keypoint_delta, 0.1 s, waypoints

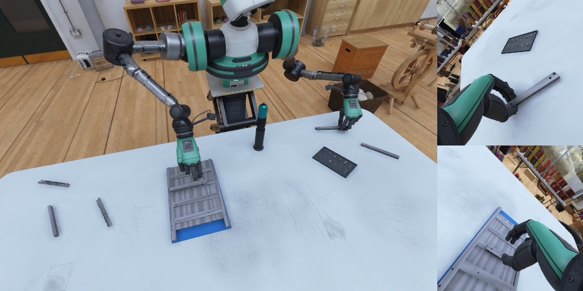R -113 595 463, -3 100 -2, 25 -1 -97, 30, tips 15 24 124, 24 70 126, 6 70 125, -10 40 66, -21 39 60. L 568 680 776, 0 100 0, 1 0 100, 10, tips 15 -32 124, 24 -58 125, 7 -57 125, -10 -40 58, -21 -41 53. Base. Camera 694, -4 71 70, 100 5 0

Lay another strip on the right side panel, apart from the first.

R499500501500501502503499494t500500500i500500500m500500500r500500500l499501499 L500500500500500490500500510t500489497i499506498m500506498r499498498l500499498 B500500500
